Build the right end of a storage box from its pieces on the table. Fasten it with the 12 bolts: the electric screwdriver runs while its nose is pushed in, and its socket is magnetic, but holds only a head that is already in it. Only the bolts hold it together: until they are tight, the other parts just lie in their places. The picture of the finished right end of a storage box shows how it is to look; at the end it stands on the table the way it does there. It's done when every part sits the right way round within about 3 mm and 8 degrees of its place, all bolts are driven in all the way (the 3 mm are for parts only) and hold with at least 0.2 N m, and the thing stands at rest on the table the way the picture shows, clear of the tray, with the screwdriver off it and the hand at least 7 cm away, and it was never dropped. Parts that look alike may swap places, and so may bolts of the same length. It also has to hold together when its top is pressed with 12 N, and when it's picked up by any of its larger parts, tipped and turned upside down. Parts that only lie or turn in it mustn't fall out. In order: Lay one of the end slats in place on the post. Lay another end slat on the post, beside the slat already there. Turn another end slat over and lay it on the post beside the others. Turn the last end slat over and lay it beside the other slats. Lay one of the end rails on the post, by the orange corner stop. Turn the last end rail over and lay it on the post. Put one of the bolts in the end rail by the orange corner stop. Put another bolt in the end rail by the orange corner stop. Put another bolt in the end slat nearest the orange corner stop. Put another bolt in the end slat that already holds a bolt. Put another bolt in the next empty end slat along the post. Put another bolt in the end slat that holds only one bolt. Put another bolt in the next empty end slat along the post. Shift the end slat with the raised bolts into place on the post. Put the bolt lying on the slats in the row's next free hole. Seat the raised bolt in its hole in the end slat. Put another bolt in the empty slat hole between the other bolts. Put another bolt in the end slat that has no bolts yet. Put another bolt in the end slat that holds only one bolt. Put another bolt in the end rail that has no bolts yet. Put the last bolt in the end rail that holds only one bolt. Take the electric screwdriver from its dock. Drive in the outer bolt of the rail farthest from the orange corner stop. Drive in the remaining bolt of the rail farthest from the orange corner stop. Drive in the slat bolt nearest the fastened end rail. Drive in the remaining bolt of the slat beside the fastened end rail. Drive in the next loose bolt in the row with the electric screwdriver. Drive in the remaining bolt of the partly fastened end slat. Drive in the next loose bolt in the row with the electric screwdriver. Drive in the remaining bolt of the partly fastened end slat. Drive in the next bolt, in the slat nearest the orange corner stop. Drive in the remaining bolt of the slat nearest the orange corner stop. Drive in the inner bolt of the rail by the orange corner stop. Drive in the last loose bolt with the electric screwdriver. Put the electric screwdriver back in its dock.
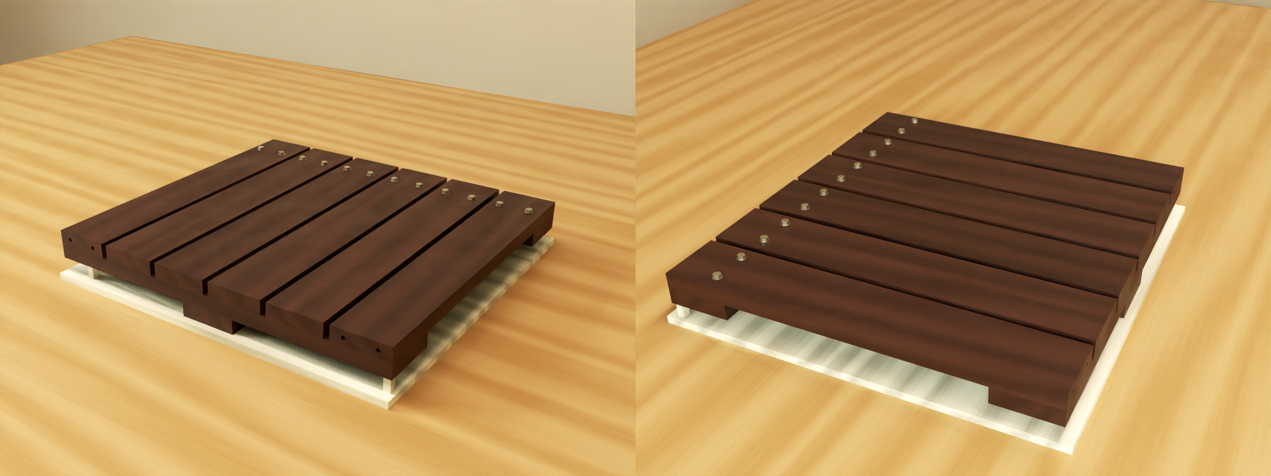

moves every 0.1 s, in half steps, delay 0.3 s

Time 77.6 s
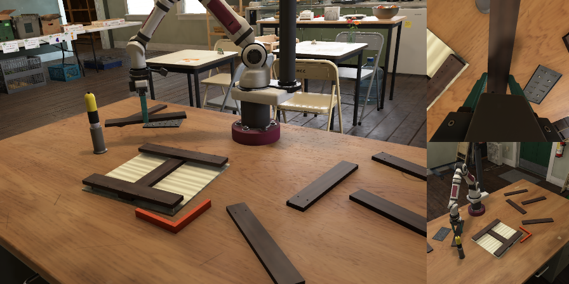C523 R437607568499600501474499597047

R540496403499462497500
R517500395497462496500
R497506391497464498500
R484510393496464500500
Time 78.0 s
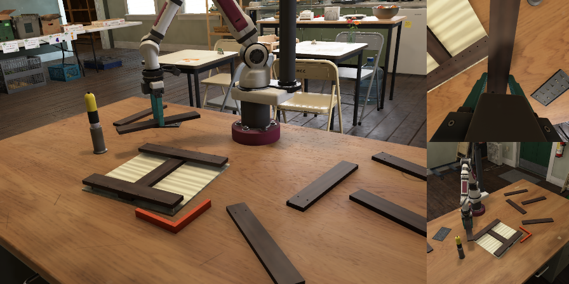C523 R449606550499600502450498587047

R472510395497464501500
R462510396497464501500
R455512399497464501500
R454514406497466501500
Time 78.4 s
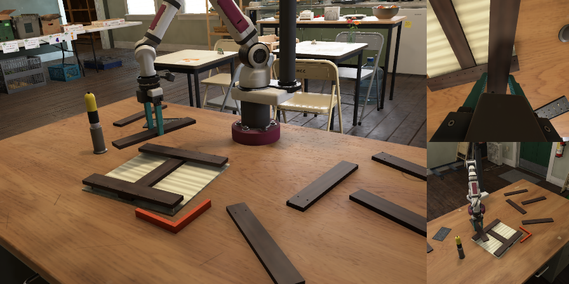C523 R446607529500600501430499571047

R462520421497472501500
R474528444497480501500
R484532468497488501500
R492530486
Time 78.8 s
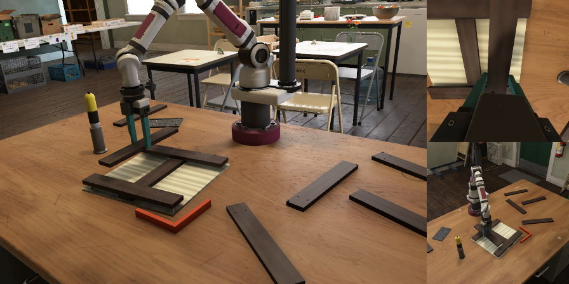C523 R438610510501600501416500554047

R498522495
R501516498
R500510500
hold
